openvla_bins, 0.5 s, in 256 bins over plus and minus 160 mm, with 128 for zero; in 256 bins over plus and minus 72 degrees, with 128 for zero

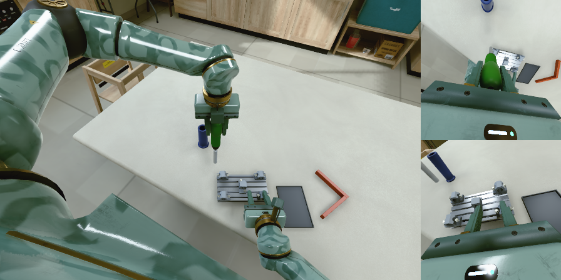R 156 183 691, 0 -41 91, 100 0 0, 39. L 17 -28 607, 0 62 79, 100 -1 0, 36. Base. Camera 719, 0 -61 -79

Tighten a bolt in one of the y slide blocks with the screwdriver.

128 128 128 128 128 128 90 128 128 128 128 128 128 60 128 128 128
